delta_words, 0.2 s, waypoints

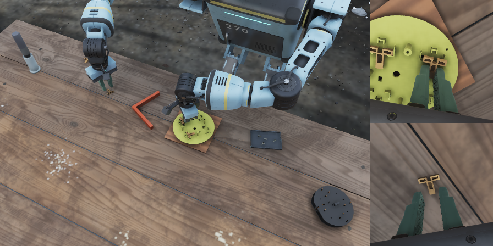R -352 1038 934, 0 100 0, -77 0 -64, 22. L -21 1032 758, -3 99 12, -36 -12 93, 8. Base. Camera 1068, -2 82 58, 100 3 0

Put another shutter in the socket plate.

R up 1 tipright 1 L down 3 tipaway 0 close 8 B500500500
